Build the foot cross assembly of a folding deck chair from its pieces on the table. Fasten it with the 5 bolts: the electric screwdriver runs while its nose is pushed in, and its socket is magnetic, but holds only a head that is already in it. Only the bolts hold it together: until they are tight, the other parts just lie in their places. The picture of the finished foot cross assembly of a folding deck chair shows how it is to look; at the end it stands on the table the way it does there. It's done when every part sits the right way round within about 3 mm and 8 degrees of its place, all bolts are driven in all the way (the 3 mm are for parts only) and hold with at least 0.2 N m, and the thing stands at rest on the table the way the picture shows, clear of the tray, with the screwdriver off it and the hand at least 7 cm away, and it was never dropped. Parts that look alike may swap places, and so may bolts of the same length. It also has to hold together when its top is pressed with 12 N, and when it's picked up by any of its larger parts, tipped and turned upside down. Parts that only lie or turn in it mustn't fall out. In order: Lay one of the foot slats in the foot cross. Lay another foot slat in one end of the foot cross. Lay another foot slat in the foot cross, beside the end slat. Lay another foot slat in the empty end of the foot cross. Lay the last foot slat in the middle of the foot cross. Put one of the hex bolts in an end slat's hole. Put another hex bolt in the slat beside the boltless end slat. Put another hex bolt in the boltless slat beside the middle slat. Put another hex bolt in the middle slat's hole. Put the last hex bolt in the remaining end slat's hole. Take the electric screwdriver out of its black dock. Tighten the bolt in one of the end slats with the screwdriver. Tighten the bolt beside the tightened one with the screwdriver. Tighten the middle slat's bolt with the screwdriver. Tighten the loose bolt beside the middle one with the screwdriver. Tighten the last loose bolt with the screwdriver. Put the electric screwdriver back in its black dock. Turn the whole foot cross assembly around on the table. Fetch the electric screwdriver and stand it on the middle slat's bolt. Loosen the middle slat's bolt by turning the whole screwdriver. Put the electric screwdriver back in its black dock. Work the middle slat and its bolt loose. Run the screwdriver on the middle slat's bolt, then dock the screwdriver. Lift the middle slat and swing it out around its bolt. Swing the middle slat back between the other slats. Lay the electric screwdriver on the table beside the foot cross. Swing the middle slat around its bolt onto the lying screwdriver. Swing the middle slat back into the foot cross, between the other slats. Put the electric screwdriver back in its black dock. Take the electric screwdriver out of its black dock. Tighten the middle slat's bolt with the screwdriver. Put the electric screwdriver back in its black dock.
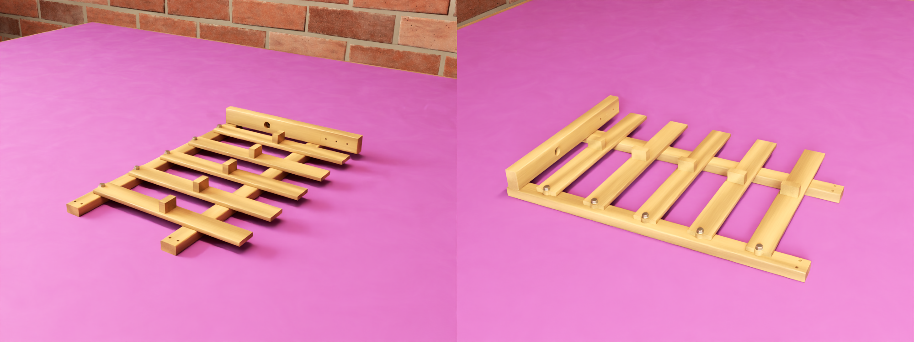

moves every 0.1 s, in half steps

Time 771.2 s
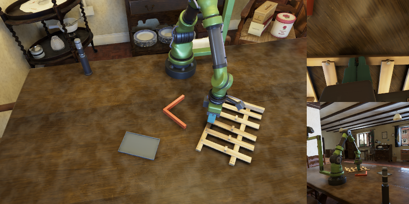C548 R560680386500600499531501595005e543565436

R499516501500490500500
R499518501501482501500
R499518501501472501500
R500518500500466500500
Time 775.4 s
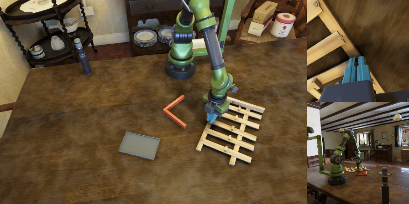C548 R560680386500600500433500575005e536566434

hold
hold
hold
hold
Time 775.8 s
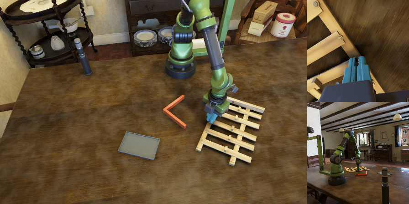C548 R560680386500600500433500575005e536566434

hold
hold
hold
hold
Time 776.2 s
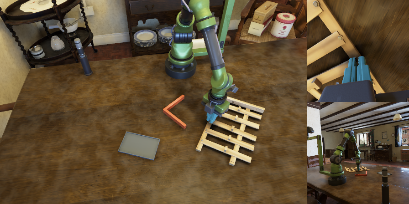C548 R560680386500600500433500575005e536566434

hold
hold
hold
hold
